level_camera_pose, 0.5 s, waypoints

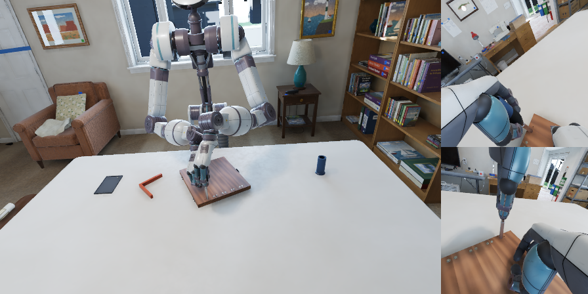R -144 732 944, 29 94 -18, -53 0 -85, 0, tips 24 43 133, 27 73 135, 8 54 93. L -123 629 848, 0 100 0, 21 0 98, 22, tips 22 -37 153, 34 -79 154, 9 -78 154. Base. Camera 760, -4 49 87, 100 9 0
R464683486529594482447500415000t500500500i500500500m500500500 L469657462500600500521500598022t500500500i500500500m500500500 B500500500

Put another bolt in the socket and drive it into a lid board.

R464685486 L469655462500600500521500598007t503469489i497516495m499515493
